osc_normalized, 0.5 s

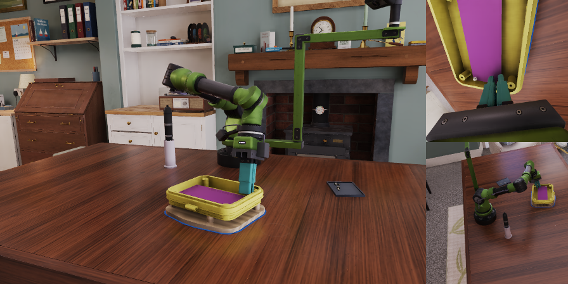R 457 169 65, 30 1 -95, -95 10 -30, 8. Camera 1210 401 343, -90 -38 -20, -38 92 -2

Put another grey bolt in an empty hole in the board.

[-0.002, 0.002, -0.015, 0.006, 0.004, 0.000, 0.88]
